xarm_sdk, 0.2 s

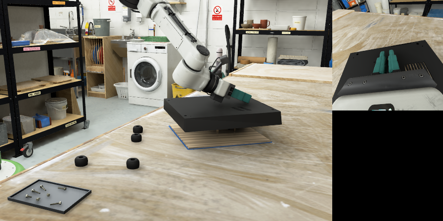R 979 299 123, 71 59 -40, 64 -77 1, 12. Base. Camera 1252 -825 375, -44 86 -26, 89 45 0
arm.set_servo_cartesian([978.6, 298.7, 122.7, 179.1, -66.7, 40.5])
arm.set_gripper_position(109)
base.move(0.0, 0.0, 0.0)

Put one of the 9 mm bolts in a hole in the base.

arm.set_servo_cartesian([979.0, 298.7, 122.6, 179.0, -66.7, 40.6])
arm.set_gripper_position(191)
